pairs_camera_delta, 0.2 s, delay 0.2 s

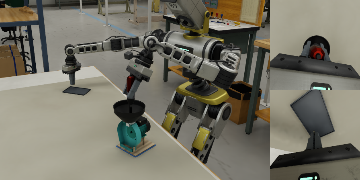R -390 -46 1897, 0 92 38, -55 32 -77, 3. L -26 12 1166, -43 89 13, -45 -34 83, 30. Base. Camera 724, 1 -93 -38

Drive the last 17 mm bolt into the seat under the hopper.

R: position x=+0 y=+0 z=+0 grip=+3 | L: position x=+0 y=-2 z=-1 rotation rx=-0.2 ry=-0.1 rz=+0.2 grip=-30 | base forward=+0 left=+0 turn_left=+0.0
